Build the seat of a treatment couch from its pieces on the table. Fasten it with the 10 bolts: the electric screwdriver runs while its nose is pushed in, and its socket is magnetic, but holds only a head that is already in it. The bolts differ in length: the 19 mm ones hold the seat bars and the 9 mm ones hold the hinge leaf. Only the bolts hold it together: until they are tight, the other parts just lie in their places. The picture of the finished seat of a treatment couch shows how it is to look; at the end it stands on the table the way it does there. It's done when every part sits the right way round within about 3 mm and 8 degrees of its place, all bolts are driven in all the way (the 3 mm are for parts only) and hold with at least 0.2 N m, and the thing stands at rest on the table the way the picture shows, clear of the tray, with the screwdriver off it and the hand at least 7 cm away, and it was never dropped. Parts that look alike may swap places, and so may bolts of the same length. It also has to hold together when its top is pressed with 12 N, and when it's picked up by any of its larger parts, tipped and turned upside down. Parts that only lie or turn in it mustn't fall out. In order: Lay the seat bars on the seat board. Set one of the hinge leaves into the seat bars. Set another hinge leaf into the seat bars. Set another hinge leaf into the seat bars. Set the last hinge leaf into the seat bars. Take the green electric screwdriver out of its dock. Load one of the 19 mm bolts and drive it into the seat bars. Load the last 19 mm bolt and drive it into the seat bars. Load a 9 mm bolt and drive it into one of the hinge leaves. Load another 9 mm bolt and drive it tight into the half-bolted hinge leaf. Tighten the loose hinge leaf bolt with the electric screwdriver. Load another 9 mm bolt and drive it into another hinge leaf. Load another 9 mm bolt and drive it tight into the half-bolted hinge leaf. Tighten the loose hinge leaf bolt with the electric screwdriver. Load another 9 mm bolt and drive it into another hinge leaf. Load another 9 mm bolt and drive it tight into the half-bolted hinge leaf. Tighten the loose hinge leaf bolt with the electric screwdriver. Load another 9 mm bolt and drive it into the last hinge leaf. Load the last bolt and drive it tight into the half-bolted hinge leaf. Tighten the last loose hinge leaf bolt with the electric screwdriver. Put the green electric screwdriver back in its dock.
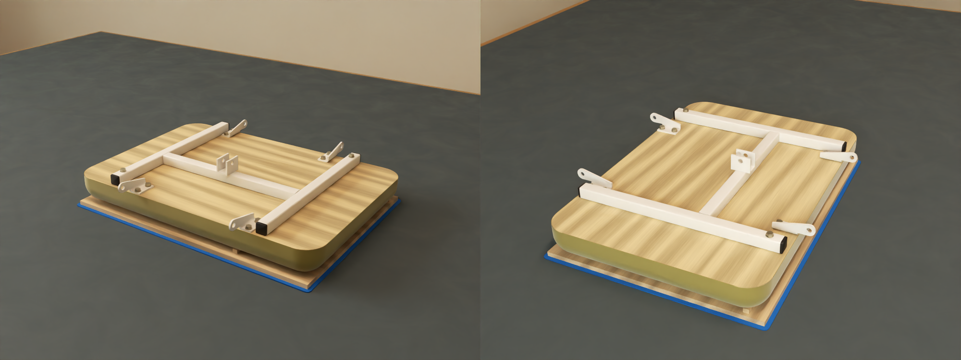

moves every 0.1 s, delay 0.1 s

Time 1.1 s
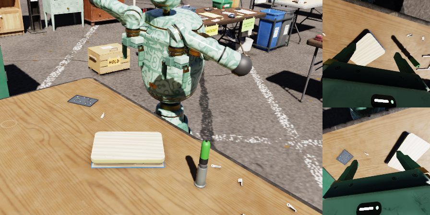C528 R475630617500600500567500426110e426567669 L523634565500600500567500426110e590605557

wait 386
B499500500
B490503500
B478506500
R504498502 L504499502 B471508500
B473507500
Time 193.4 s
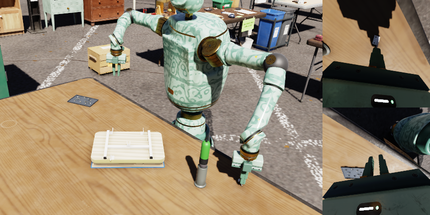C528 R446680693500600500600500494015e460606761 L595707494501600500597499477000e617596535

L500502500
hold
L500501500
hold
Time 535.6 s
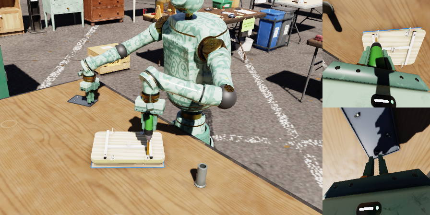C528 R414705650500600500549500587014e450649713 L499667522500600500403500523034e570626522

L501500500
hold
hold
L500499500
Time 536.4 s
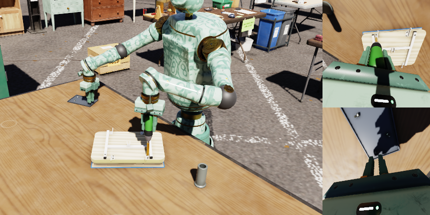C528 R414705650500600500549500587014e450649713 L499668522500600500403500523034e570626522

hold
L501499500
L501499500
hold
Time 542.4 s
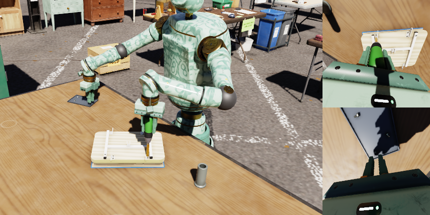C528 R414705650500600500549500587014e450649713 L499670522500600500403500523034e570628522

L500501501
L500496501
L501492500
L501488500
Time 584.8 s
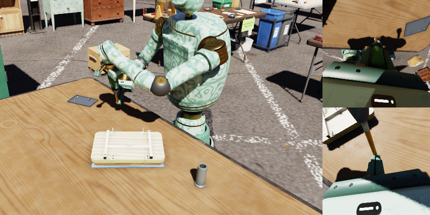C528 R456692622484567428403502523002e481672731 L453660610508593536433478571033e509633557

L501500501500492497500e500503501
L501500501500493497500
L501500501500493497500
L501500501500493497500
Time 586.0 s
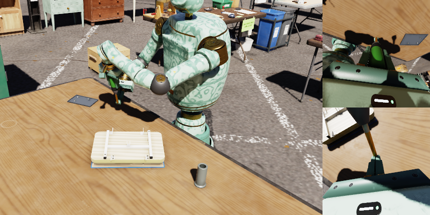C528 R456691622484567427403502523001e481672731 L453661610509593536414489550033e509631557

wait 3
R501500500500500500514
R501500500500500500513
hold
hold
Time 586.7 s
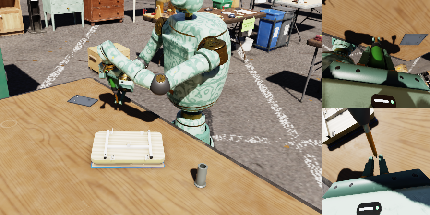C528 R456692622484567427403502523014e481672731 L453661610508593536414488550033e509632557

R500498501 L501497499
R502492508 L501492494499499500500
R502486516500501499500 L500488486497498500500
R492484525503507492500 L501492472493494500500
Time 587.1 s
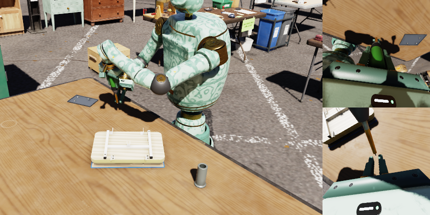C528 R457690624484567428403502523014e481672732 L453659609508593536414488549033e509631556

R478487530506514484500e484484512 L502499459489491500500
R464495527509521478500 L502503451486489500500
R454503523511527474500 L502503449485489500500
R449506521513531474500 L503504450485489501500
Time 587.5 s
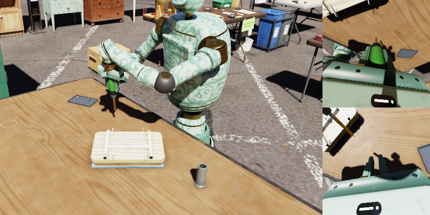C528 R446686635486577438413521545014e475666737 L454659591504598520408496539033e513626549

R448507521514532475500 L503503452487489502500
R449506520514533478500 L503503459489491502500
R449506521514534480500 L502504467491493501500e509502492
R450507521514536483500 L501506479495496501500
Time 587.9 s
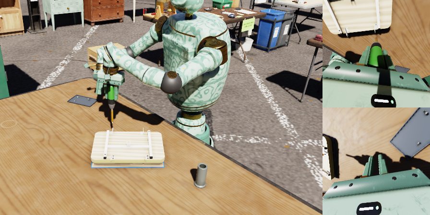C528 R424689644491591460454532583014e462658730 L455661572500600503403499526033e518622542

R450509521515537485500 L500507488
R453513521516537488500
R456519521516537490500 L501500499
R462522518515533493500
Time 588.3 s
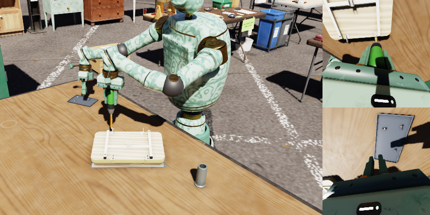C528 R404694652497599484510516598014e452650719 L455664568499600500403499523033e520625541

R470521514513527496500
R482519508509517499500
R493517504504508501500
R499511501
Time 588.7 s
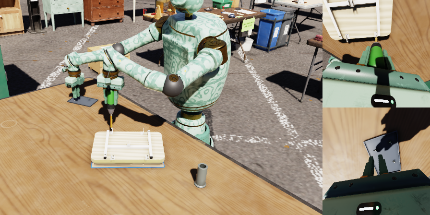C528 R393703657502600500542499591014e447646705 L455664568499600500403499523033e520625540

hold
hold
hold
hold
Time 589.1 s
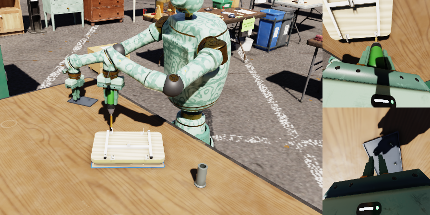C528 R392705657500600500543500590014e448647704 L455664568499600500403499523033e520625540

hold
hold
hold
hold
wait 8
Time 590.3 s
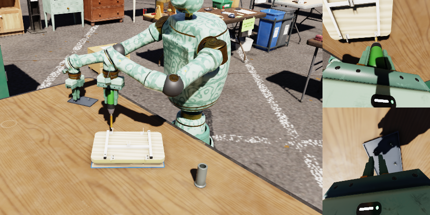C528 R393705657500600500543500590014e448647704 L455664568499600500403499523033e520625540

hold
hold
hold
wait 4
L500500500
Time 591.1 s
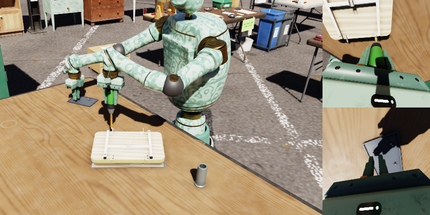C528 R393705657500600500543500590014e448647704 L455664568499600500403499523033e520625540

L500502498
L500503497
L500502497
L500502498
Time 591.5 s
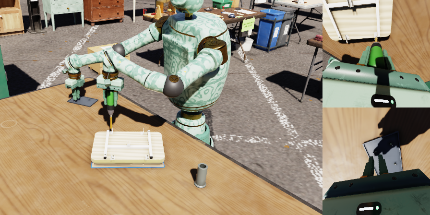C528 R393705657500600500543500590014e448647704 L455665567499600500403499523033e521626541

L500502499
L500501500
L500500500
L501500500
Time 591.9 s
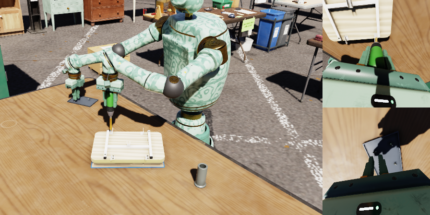C528 R392705657500600500543500590014e448647704 L455666566499600500403499523033e521627541

L501500501
hold
L500499500
L501499500
L501499500
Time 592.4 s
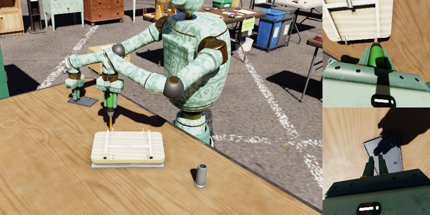C528 R392705657500600500543500590014e448647704 L455667566499600500403499523033e521627541

hold
L501500500
L501500501
hold
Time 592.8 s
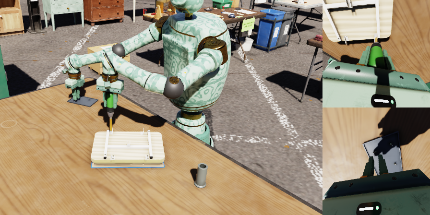C528 R392705657500600500543500590014e448647704 L455667566499600500403499523033e521627541

hold
hold
L501500500
L501501500
hold
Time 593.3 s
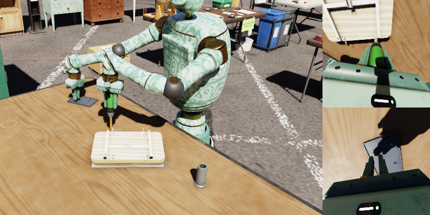C528 R393705657500600500543500590014e448647704 L455668566499600500403499523033e521628541

hold
L500499501
L500500501
hold
L501499500
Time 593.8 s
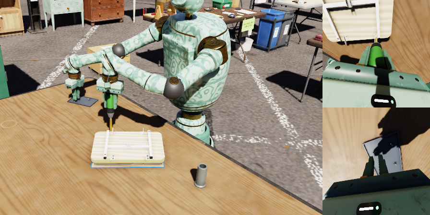C528 R393705657500600500543500590014e448647704 L455668566500600500403499523033e521628541

L501500500
hold
L501498500
hold
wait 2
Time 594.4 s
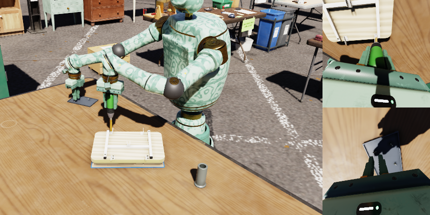C528 R392705657500600500543500590014e448647704 L455668566499600500403499523033e521628541

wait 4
L501500501
L501501500
L500501500
L500502500
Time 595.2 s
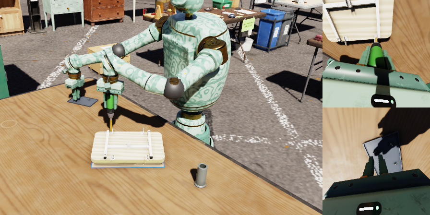C528 R393705657500600500543500590014e448647704 L455669566499600500403499523033e521628541

hold
L501503500
hold
hold
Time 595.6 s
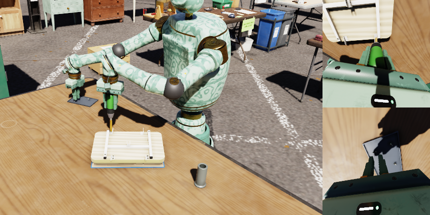C528 R393705658500600500543500590014e448647704 L455669566499600500403499523033e521629541

hold
hold
L501502501
hold
L500503501
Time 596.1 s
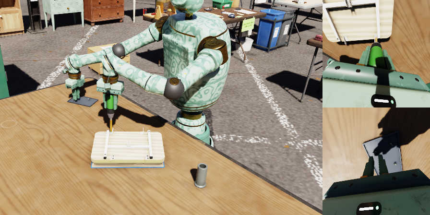C528 R393705657500600500543500590014e448647704 L455669566499600500403499523033e521629541

L500503500
L500502500
L500502499
hold
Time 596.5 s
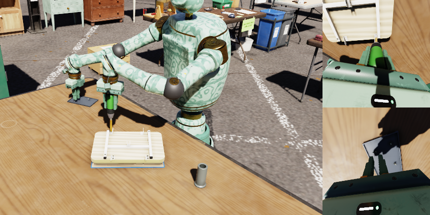C528 R393705657500600500543500590014e448647704 L455669566500600500403500523033e521629541

L501502500
hold
hold
L501502501
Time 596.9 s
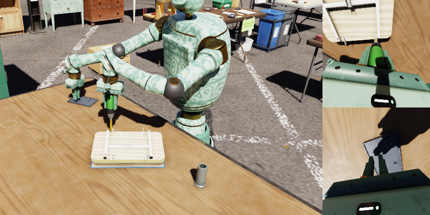C528 R393705657500600500543500590014e448647704 L455669566499600500403499523033e521629541

hold
L500502501
L500502500
hold
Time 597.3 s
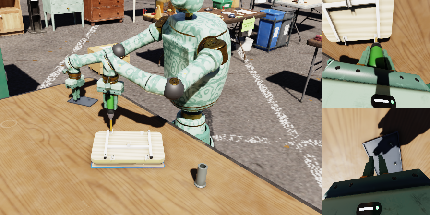C528 R393705657500600500543500590014e448647704 L455669566499600500403499523033e521629541

hold
hold
hold
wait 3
L500499500
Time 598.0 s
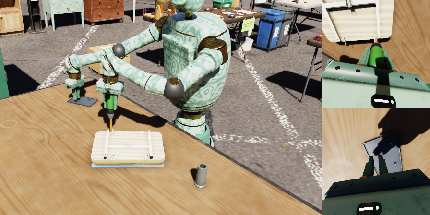C528 R393705657500600500543500590014e448647704 L455669566500600500403500523033e521629541

L500493500
L501489502
L502487505
L502490507
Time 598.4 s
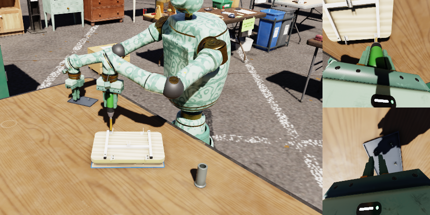C528 R392705657500600500543500590014e448647704 L455667567500600500403499523033e521627541

L501495505
hold
hold
hold
